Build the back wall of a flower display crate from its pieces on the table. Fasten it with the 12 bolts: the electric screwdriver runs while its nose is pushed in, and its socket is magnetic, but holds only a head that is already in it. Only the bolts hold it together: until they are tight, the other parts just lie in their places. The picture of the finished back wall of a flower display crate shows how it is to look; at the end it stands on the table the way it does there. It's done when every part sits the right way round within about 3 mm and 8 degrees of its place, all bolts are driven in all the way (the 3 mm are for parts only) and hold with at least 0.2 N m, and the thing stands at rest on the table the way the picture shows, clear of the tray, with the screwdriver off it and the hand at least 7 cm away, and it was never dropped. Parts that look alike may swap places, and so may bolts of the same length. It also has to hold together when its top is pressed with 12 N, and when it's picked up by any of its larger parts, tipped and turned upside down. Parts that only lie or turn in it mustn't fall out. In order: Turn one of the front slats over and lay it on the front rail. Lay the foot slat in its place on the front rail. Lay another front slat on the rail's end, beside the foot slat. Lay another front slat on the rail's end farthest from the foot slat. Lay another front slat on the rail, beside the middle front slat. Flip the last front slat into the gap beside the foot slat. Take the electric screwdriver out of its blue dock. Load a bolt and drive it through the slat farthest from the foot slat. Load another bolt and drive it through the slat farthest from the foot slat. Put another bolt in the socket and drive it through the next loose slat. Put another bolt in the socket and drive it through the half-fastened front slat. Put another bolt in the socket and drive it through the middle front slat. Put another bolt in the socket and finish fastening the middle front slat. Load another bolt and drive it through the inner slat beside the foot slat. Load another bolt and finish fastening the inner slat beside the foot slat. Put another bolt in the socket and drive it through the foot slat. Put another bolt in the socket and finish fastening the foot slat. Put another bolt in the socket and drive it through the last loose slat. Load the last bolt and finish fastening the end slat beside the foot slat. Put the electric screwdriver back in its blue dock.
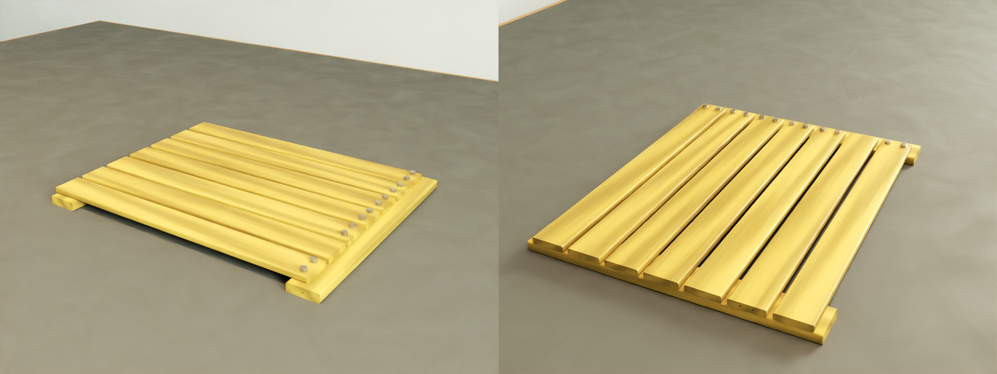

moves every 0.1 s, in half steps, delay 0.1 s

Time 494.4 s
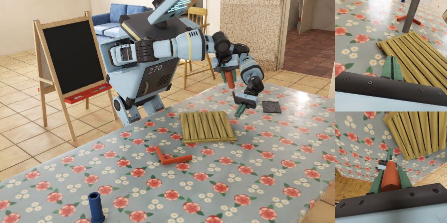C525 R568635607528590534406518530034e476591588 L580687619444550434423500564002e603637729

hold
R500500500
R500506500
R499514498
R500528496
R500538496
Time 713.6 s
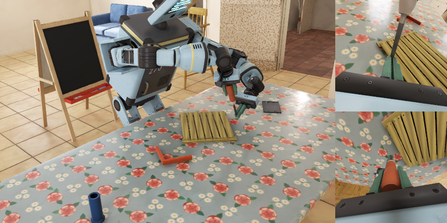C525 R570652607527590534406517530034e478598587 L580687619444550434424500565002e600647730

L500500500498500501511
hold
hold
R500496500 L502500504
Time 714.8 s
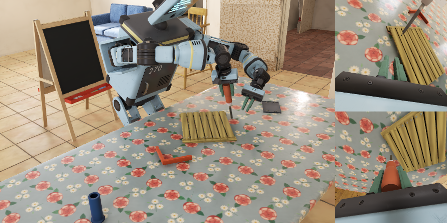C525 R564652603520595524405512528034e477595587 L594686635451564440413474543010e605638741

R453522464472500525500 L570516579557452516497
R463524470476500519500e505482511 L572518580556448513500e510454524
R477524482483500512500 L572516580554444509500
R487522490492500508500 L571514578552442508500
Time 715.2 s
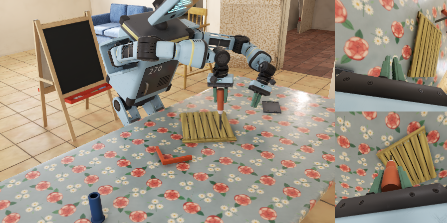C525 R555658596502600503404501527034e478590589 L612690654465584457411456486008e608626749

R496514495 L572512575550440504500
R498512501 L573514577546438501500
L572512580542436497500
R500498500 L571512582541434493500
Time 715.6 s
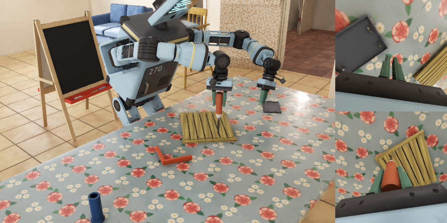C525 R554661595501600502404500527034e478591589 L628692671480595476431469435008e608621752

L573510581539432489500e501478508
L568512575535436489500
L559516564527446488500
L543522549521458488500
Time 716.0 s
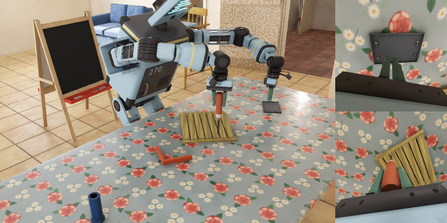C525 R554660595501600503404500527034e478591589 L643695687495600495468493406008e608618754

L526526530512474493500
L514524516507486497500
L505520507
L500512500
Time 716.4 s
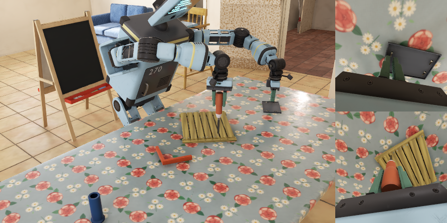C525 R554660595501600503404500527034e478591589 L647701691498600501481501402008e608620752

L500506500
hold
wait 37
R499500498 L502500499
R498500495 L502502499
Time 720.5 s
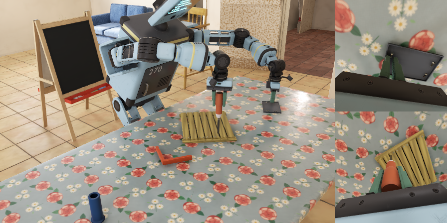C525 R554660595501600503404500527034e478591589 L647701691499600501481501402008e608620752

R499500494
R498500496 L500504500
R499500498 L500506500
R500502500 L500506500
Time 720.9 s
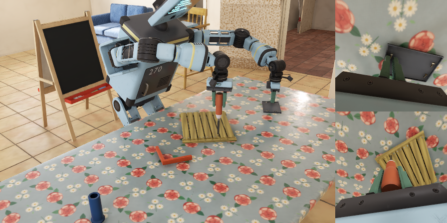C525 R554661594501600503404500527034e478591589 L647702691499600501481501402008e608620752

R500504500 L499504498
R500504500
R500504500 L499502498
R500506500 L499504498
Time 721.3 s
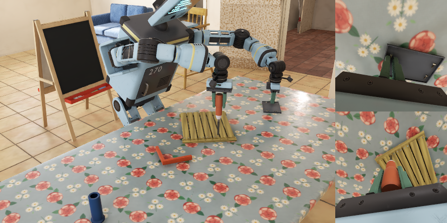C525 R554662594501600503404500527034e478592589 L647703691499600501481501402008e608621751

R500506500
R500504500
hold
L500500500
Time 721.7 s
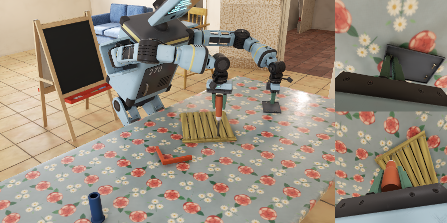C525 R554663594501600503404500527034e478593589 L647703691499600501481501402008e608621751

hold
hold
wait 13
R498500501 L500500500500500500497
R500504500
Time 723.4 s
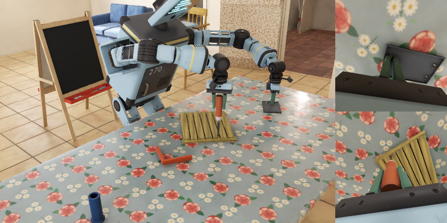C525 R554663594501600503404500527034e478593589 L647703691499600501481501402002e608621751

R500508500 L500500500500500500505
R500512500
R500512500
R500510500
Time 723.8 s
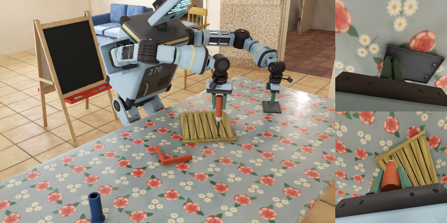C525 R554664594501600503404500527034e478593589 L647703691499600501481501402004e608621751

R500510500 L500500500500500500497
hold
L502500499
hold
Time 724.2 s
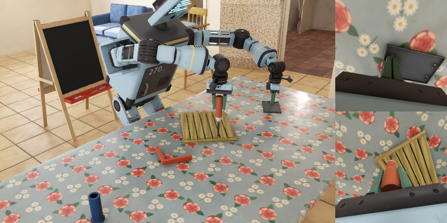C525 R554664594501600503404500527034e478593589 L647703691499600501481501402002e608621751

hold
R500510500 L500500500500500500509
hold
hold
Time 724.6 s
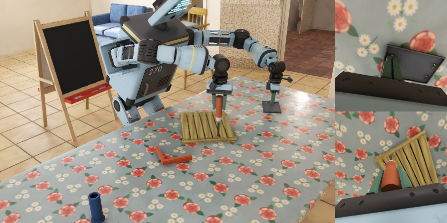C525 R554664594501600503404500527034e479593589 L647703691499600501481501402002e608621751

R498510501 L501498497
L501492497
L499484498
L496474495498504501509
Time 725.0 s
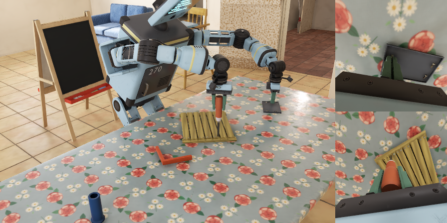C525 R554664594501600502404501527034e478593588 L647702691499600501481500402002e608621751

R499510498 L486472489497514503500
L469476474495528509500
R500510500 L450482461492542512500e500490489
R500510500 L433490447489556516500
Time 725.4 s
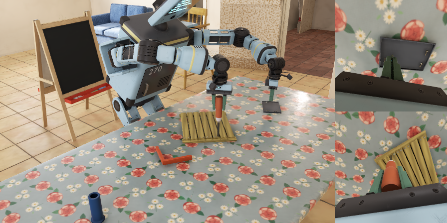C525 R554665594501600503404500527034e478593588 L642697687495600498466496406002e608619752

L422496438486564517500
R500514500 L415504437481568517500
L418498433477568517500
L416500434476568515500
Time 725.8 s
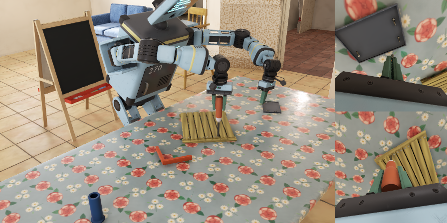C525 R554665594501600503404500527034e479593589 L625696674480598492428480434002e608620748

L416500434473568514500
L416500434471566513500e500516465
L417500436468564512500
L417498436465564511500
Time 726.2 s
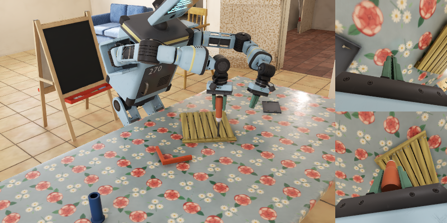C525 R554665594501600502404500527034e479594589 L604696658463592486408462489002e608625738

R500510500 L418494433461564511500
L417498436461562511500
L419498435458560510500
L419498435456558509500
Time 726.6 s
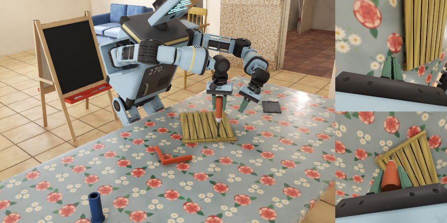C525 R554665594501600502404500527034e479594589 L586694644449584481419460544002e605632729

L421498434452556506500e480530454
L418496433450554505500
L422498436450552505500
L427504445454546505500
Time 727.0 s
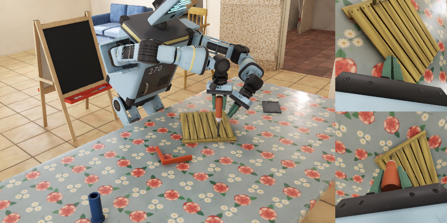C525 R554665594501600503404500527034e479593589 L568694631436573476448481583002e600639719

R500510500 L442504453462536504500
L460510469474524501500
L478516484483514501500
L490520493
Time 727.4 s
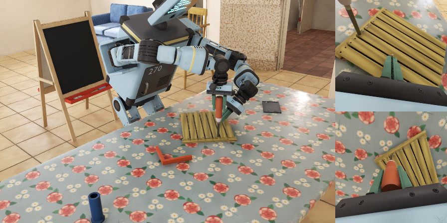C525 R554665594501600503404500527034e479593589 L558696624430567475466500594002e595645713

R500512500 L499518498
L502512499
L502508499
hold
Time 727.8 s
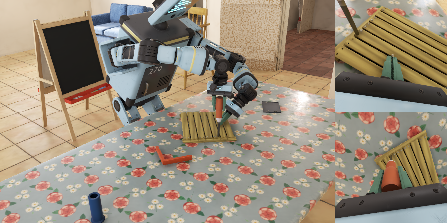C525 R554665594501600502404500527034e479593589 L558699624430566475466500594002e594647712

hold
hold
hold
hold
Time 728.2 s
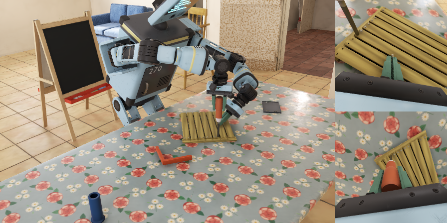C525 R554665594501600502404500527034e479593589 L558699624430566475466500594002e594647712

hold
hold
R499510498500502500500
hold
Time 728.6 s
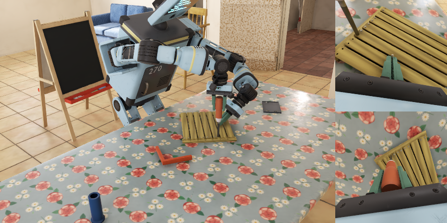C525 R554665594501600502404500527034e479593589 L558699624430566475466500594002e594647712

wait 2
R500510500
R500504500
R500492500
R499484498
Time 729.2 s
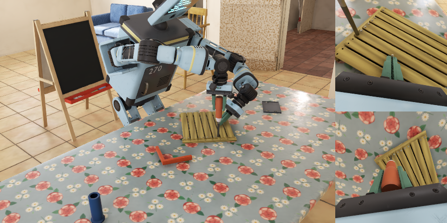C525 R554665594501600502404500527034e479593589 L558699624429566475466500594002e594647712

R499476498
R500468500
R501474502
R503476503502500499500 L500502500
